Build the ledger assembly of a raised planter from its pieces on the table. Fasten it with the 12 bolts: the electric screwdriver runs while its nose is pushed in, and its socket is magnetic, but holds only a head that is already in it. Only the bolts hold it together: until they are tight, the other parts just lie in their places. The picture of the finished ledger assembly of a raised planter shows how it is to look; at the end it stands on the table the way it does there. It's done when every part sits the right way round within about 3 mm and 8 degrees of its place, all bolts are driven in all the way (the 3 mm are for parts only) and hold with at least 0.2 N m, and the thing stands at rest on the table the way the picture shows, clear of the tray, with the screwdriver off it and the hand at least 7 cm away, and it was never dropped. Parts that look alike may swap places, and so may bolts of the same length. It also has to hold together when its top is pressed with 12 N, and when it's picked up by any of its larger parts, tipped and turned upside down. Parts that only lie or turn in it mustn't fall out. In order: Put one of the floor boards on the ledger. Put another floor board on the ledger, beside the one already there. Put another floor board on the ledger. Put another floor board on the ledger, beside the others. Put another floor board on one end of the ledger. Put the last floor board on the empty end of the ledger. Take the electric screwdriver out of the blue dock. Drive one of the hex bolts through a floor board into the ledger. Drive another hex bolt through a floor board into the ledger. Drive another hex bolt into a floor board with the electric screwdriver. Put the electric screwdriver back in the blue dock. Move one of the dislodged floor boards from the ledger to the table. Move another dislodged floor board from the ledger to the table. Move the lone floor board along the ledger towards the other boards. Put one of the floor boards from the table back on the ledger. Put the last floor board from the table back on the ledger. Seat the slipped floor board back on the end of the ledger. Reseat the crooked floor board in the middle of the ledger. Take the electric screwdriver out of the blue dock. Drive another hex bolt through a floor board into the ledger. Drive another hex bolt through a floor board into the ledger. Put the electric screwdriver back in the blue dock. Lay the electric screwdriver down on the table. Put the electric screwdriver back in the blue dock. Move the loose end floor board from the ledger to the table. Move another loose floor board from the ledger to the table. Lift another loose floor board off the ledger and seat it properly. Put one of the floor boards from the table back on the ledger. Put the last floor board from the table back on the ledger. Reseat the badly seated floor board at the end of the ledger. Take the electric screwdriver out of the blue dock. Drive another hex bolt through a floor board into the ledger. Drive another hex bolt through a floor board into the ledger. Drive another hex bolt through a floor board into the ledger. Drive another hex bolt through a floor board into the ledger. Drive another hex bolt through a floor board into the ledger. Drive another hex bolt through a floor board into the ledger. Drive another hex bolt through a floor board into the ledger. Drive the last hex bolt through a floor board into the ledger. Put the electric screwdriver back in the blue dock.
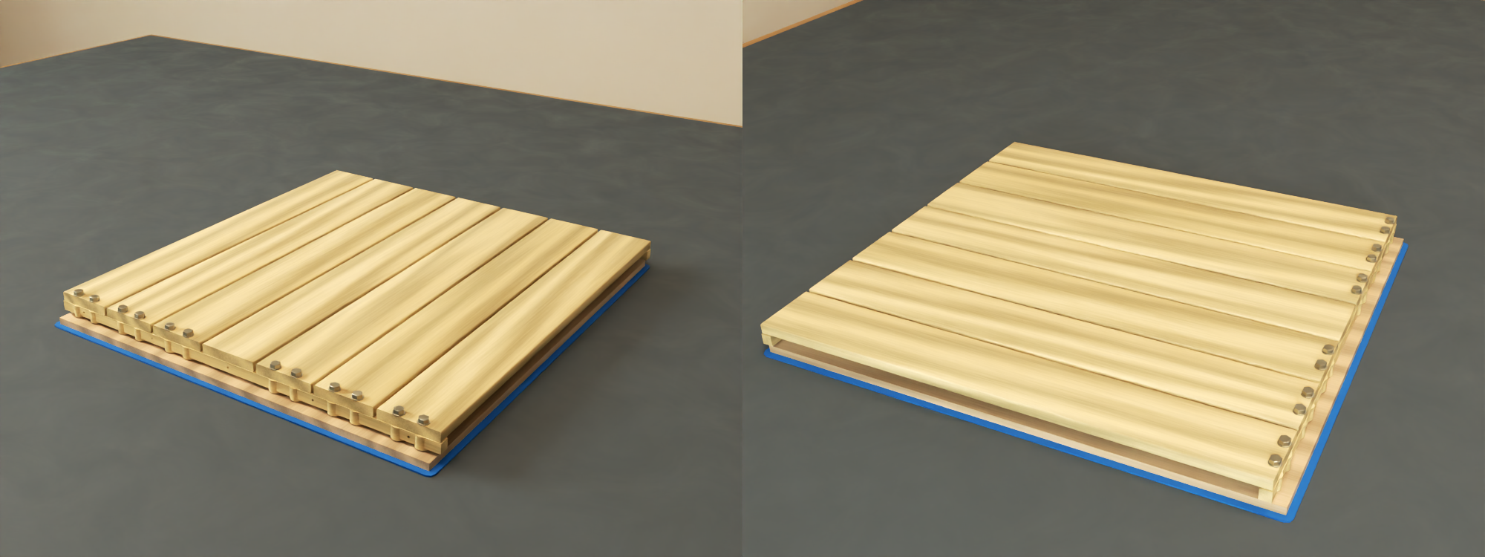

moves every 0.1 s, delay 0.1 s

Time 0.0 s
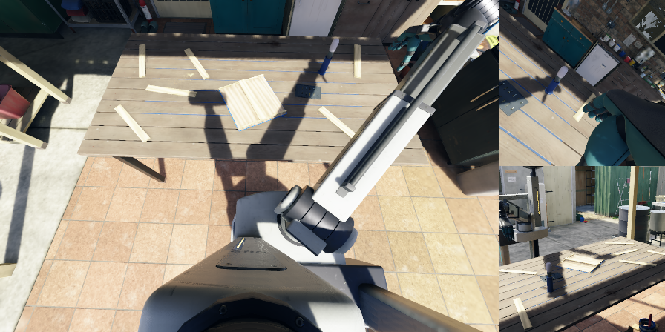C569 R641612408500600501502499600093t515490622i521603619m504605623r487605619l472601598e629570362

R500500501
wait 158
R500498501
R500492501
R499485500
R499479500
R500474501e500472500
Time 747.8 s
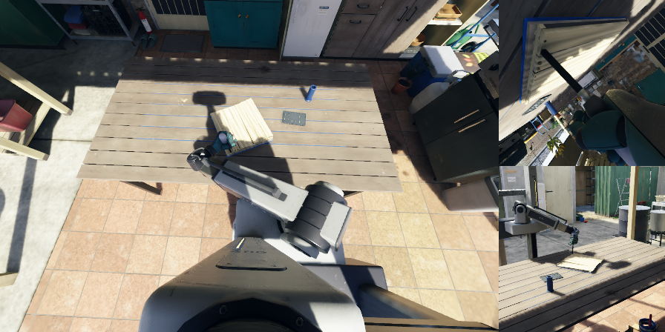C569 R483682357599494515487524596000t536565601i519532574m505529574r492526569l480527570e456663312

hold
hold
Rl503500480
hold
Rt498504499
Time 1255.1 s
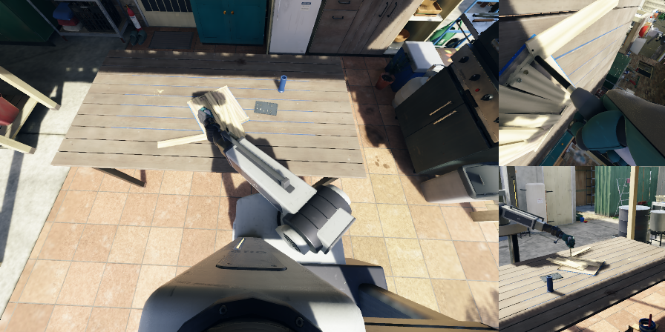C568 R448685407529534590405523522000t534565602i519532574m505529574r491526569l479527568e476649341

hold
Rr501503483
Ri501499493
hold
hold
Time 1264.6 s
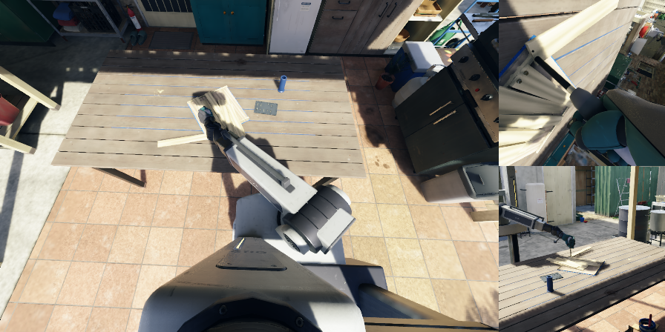C569 R447688403529536589405523521000t536565602i519531574m505529574r492526569l479527567e475651338

hold
hold
hold
hold
Rt498503498m500501498
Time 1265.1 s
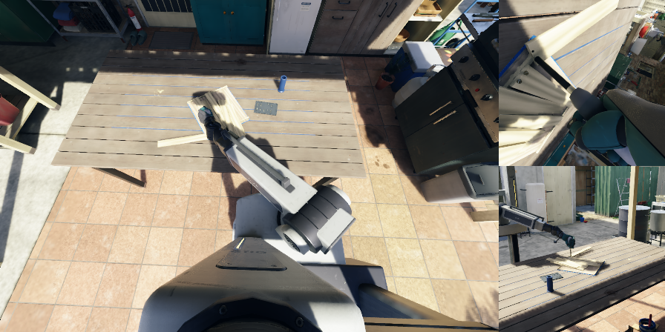C569 R447688403528536589405523521000t536565602i519531574m505529574r492526569l479527567e475651338

Rl503501485
hold
hold
hold
Ri501499492m501500498
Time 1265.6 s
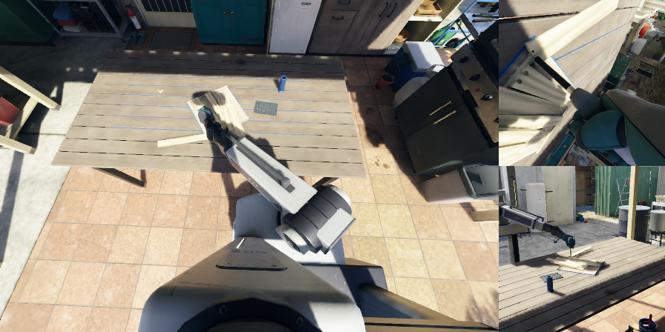C569 R447688403529536589405523521000t536566601i519531574m505529574r492526569l479527567e475651338

hold
Rt498502499
hold
hold
hold
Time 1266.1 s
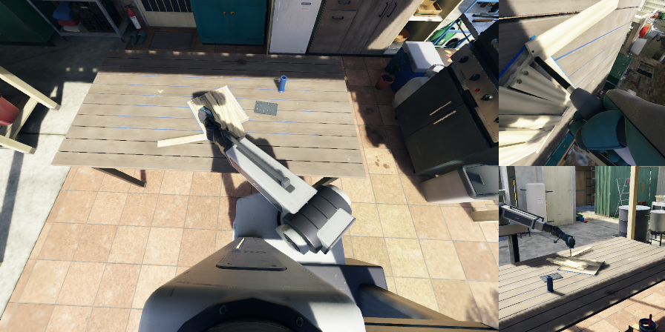C569 R447688403529536589405523521000t536566601i519531574m506529574r492526569l479527567e475651338

hold
Rm500499497r500503484
hold
Rt498502500
Rm499500497
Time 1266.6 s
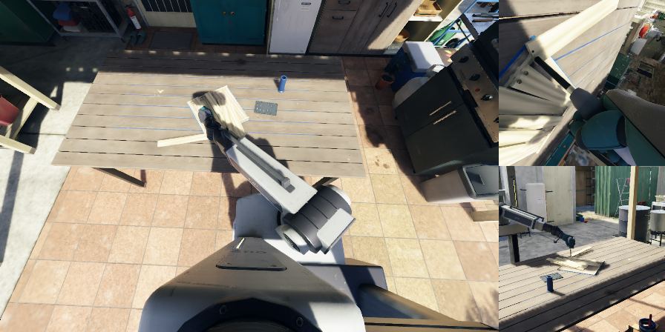C569 R447688403528537589405523521000t536565601i519531574m506529574r492526569l479527567e475651338

hold
Rl504501485
hold
Rm500500498
Rt498503498r501503484
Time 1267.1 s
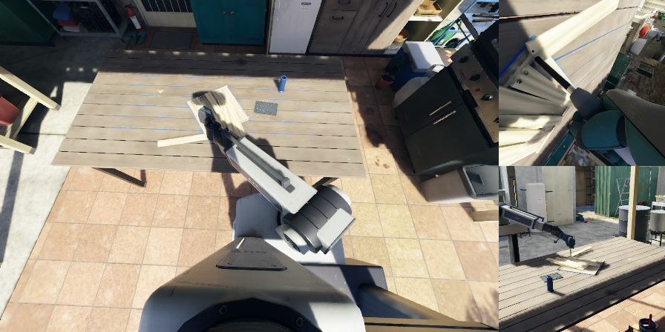C569 R447688403529536589405523521000t536565602i519531574m505529574r492526569l479527567e475651338

hold
hold
hold
Rm501500498
Rr500503484
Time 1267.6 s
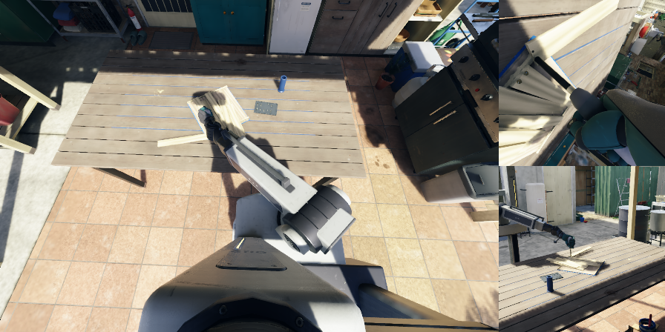C569 R447688403529536589405523521000t536565602i519531574m505529574r492526569l479527567e475651338

hold
hold
hold
Rl503501485
hold
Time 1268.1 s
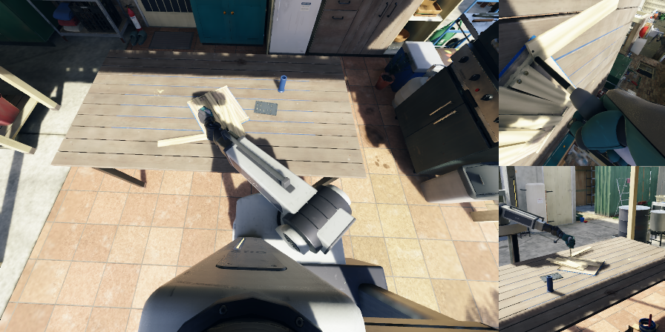C569 R447688403528536589405523521000t536565602i519531574m506529574r492526569l479527567e475651338

hold
R506507507
R506507509496499504500i501500492
R506507509496499504500
R506508510496499505500m499499497
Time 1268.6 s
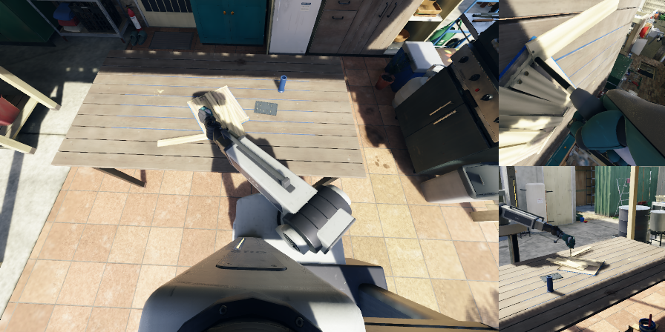C569 R447688404528538588405524520000t536565602i519532573m506529574r492526569l479527567e475651339

hold
hold
hold
Rm500500498
hold
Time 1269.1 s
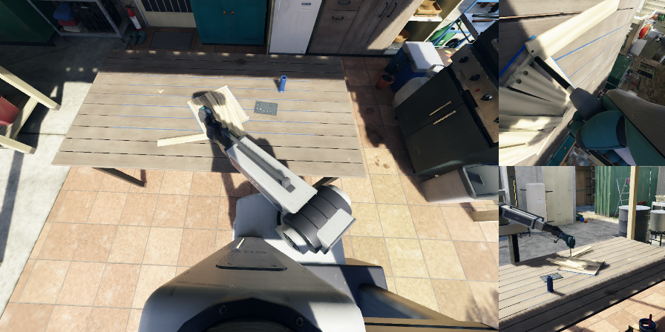C569 R447688404528538588405523520000t536565602i519532573m505528574r492526569l479527567e475651339

R507508509
R507509510495500505500t499503498
R507510510494500505500m501500498
R507511510493500505500
hold
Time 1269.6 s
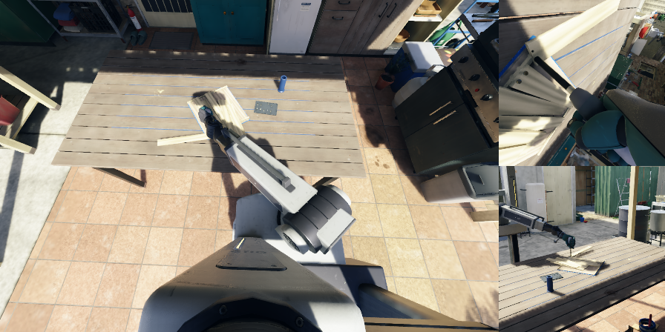C569 R448688405528539587405523520000t537566601i519532573m506528574r492526569l479527567e475651340

Rm500501498
R507510510t498502499i501499492
hold
hold
Rr499503484
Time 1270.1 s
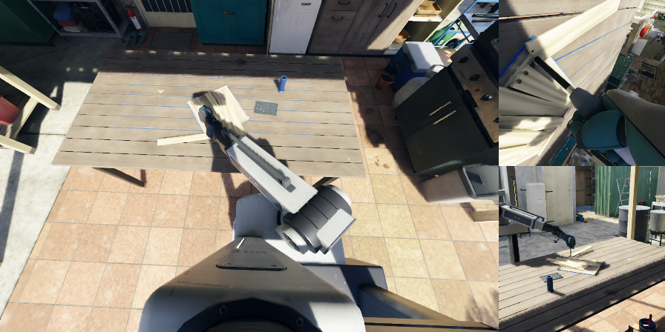C569 R448688405528539588405524520000t537565601i519532573m506529574r492526569l479527567e475650340

R506510509i500499493
R506510509495500504500
R506511508495500503500m500500498
Rr500503484
R506511509
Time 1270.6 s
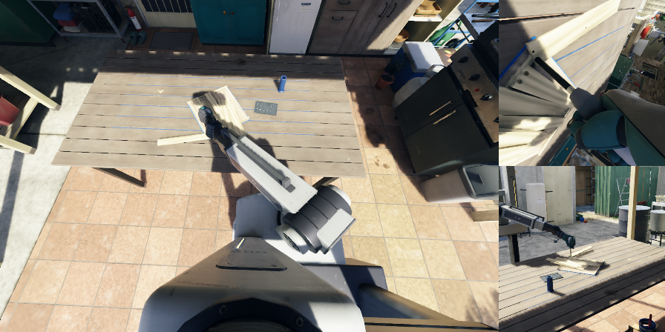C569 R447688404529540587405525520000t537565601i519531574m506529574r491526569l479527567e475650340

hold
Rr501503484
hold
hold
Rl504501485
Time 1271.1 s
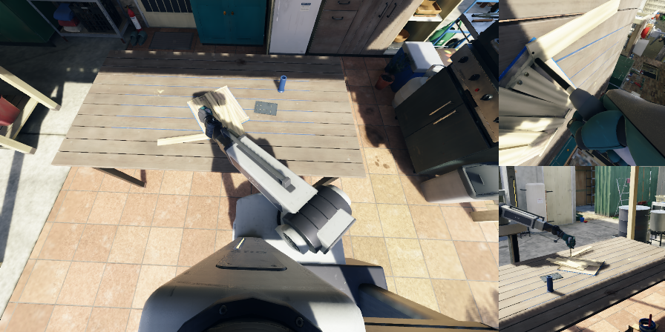C569 R447688404528540587405525520000t537565601i519531574m506529574r491526569l479527567e474650340

Rt498502500
Rm500499497
hold
hold
hold
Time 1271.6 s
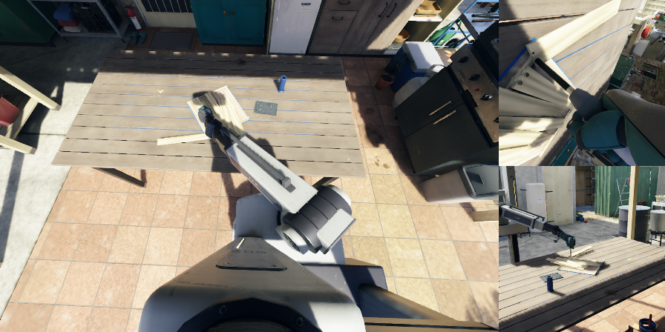C569 R447688404529540587405525520000t537565602i519531574m505528574r492526569l479527567e474650340

hold
Rt497503498
Ri501500492
R506510509
Rm500500497
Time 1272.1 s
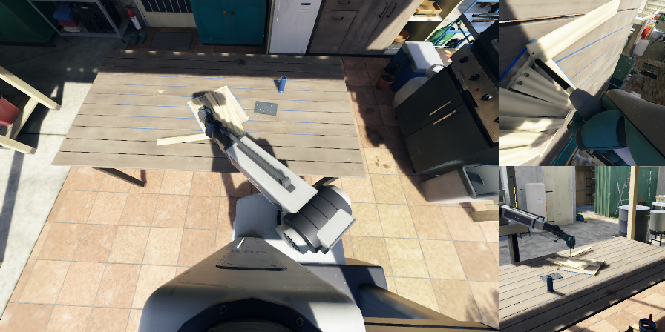C569 R447688404529541587405525520000t536565602i519531574m505528574r492526569l479527567e474650341

Rt498503498
hold
Rm500501497
Rt498503499
hold
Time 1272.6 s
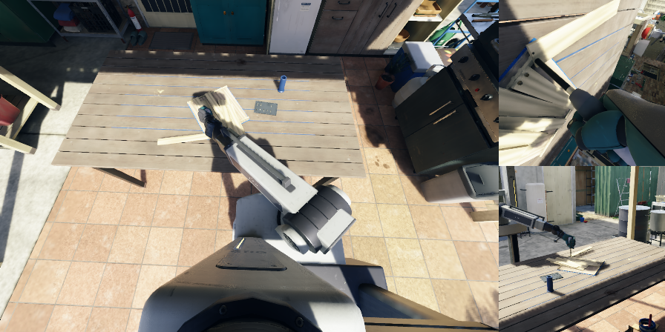C569 R447688404529541587405525519000t536565601i519531574m505529574r492526569l479527567e474650341

hold
hold
Rt498504498
hold
Rr501503483
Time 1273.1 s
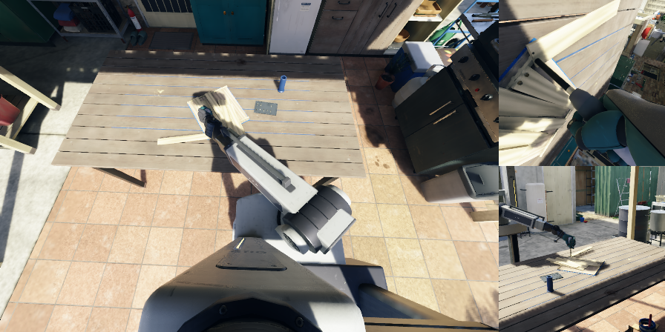C569 R447688404529541587405525519000t536565602i519531574m505529574r492526569l479527567e474650341

hold
Rl503501486
hold
hold
Rm501500497
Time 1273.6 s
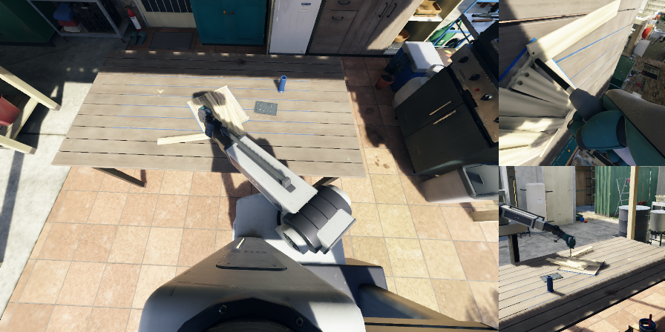C569 R447688404529541587405525519000t536565602i519531574m505529574r492526569l479527567e474650341

hold
hold
hold
hold
Rm500499497
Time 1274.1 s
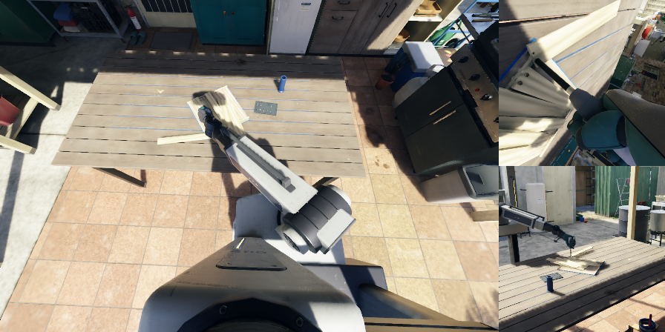C569 R447688404529541587405526519000t536565602i519531574m506529574r492526569l479527567e474650341

Rr500503483l504502486
hold
hold
hold
hold
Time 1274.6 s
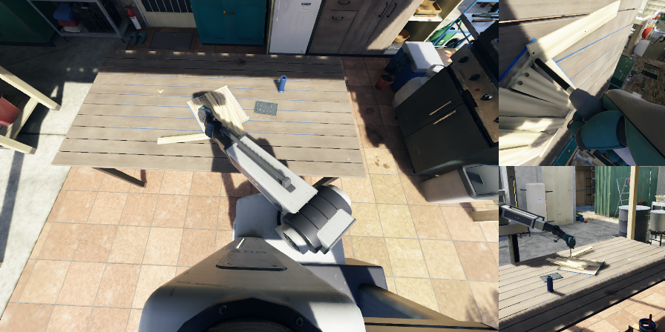C569 R447688404529541587405526519000t536565602i519531574m506529574r492526569l479528567e474650341

R506510510496500505500l503501486
Ri502500491
R506511510495500505500
R506511510t499504498
R506511510495500505500m499500497
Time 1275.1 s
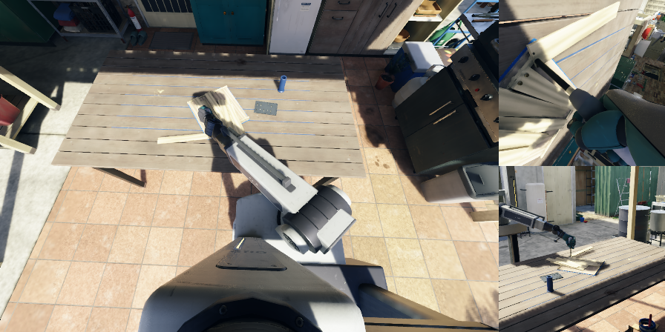C569 R447689405529542586405526519000t537565602i520531574m506528574r492526569l479528567e474649342

Rl503502485
Rl503501486
Ri501501491
hold
Ri500500491
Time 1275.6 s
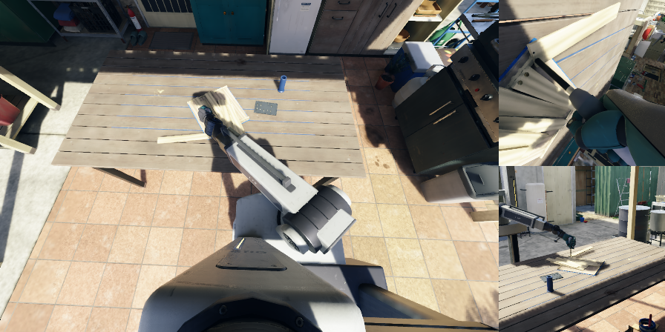C569 R447689405528542586405526518000t537565602i520532574m505529574r492526569l479528567e474649342

R506511509494501505500
R505512509493501504500m501501498
Rr500503483
R506512508494500505500
hold
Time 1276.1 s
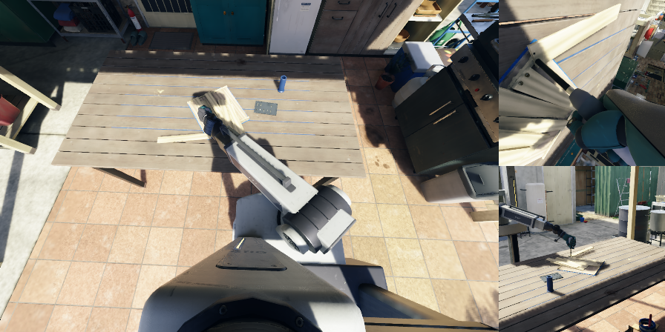C569 R447689405529544585406528518000t537566602i519532574m506529574r492526569l479528566e474649342

hold
hold
Rt497503498
R506512510r500503484
R506513511493501505500m500500497
